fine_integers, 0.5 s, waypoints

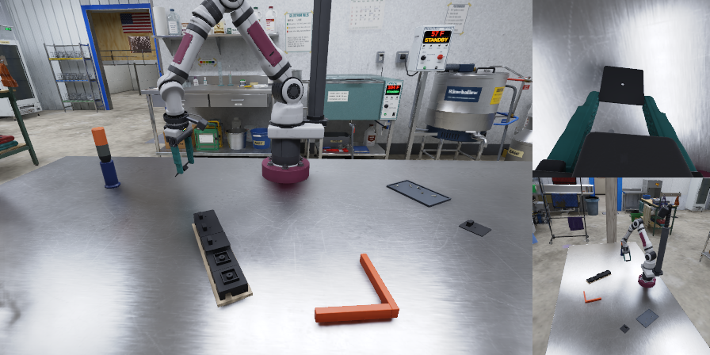R 115 -320 835, -21 -4 -98, -94 29 19, 50. Camera 896 -5 1137, -91 -7 -40, -7 100 -1
11516,-32033,83503,17627,-23541,-1424,5016

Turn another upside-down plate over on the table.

18939,-26154,83461,20522,-27325,-7219,4809
